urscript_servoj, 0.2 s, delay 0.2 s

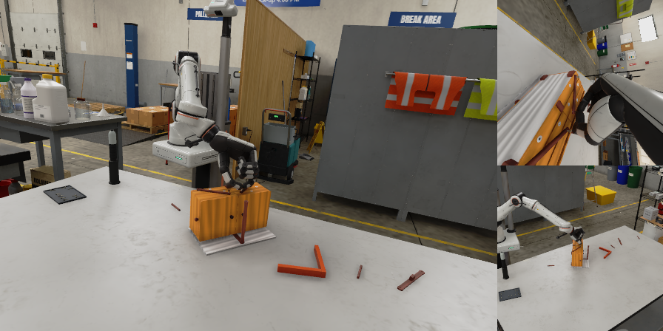R joints -49 43 74 -103 -66 47, 428 673 160, 25 54 -80, -91 42 0, 0, tips 24 55 154, 26 77 157, 9 62 101, -14 58 89, -30 56 81. Torso joints 478. Base. Camera 1132 1136 503, -80 -52 -30, -56 82 10
servoj([-0.8502, 0.7555, 1.2966, -1.8013, -1.1539, 0.8169])
rq_move(255)
set_thumb([0.024, 0.055, 0.154])
set_index([0.026, 0.077, 0.157])
set_middle([0.009, 0.062, 0.101])
set_ring([-0.014, 0.058, 0.089])
set_little([-0.030, 0.056, 0.081])
set_torso([0.478])
set_base([0.000, 0.000, 0.0000])

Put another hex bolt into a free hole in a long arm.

servoj([-0.8371, 0.7127, 1.4186, -1.6620, -1.0900, 0.5646])
set_thumb([0.024, 0.056, 0.154])
set_index([0.026, 0.076, 0.156])
